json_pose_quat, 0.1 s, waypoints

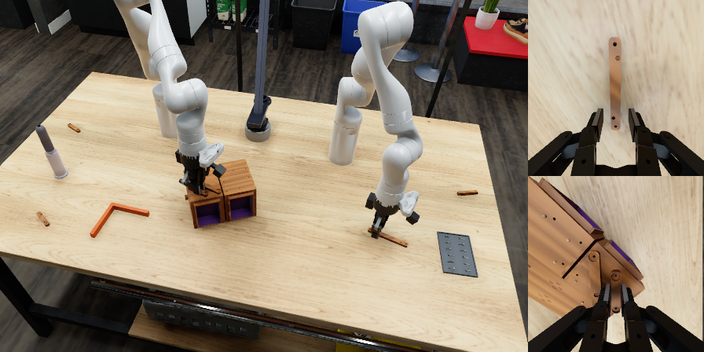R 463 -68 162, 0 0 -100, 96 -29 0, 13. L 389 471 30, -1 0 -100, 96 -29 -1, 36. Camera 1250 296 1046, -69 -15 -70, -22 98 1
{"right": {"position": [0.463, -0.068, 0.162], "rotation": [0.001, 0.803, 0.596, 0.000], "gripper": 0.013}, "left": {"position": [0.389, 0.471, 0.030], "rotation": [0.001, -0.804, -0.595, 0.003], "gripper": 0.036}}

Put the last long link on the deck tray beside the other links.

{"right": {"position": [0.463, -0.068, 0.158], "rotation": [-0.002, 0.805, 0.593, 0.000], "gripper": 0.000}, "left": {"position": [0.390, 0.472, 0.030], "rotation": [-0.001, -0.806, -0.591, 0.001]}}
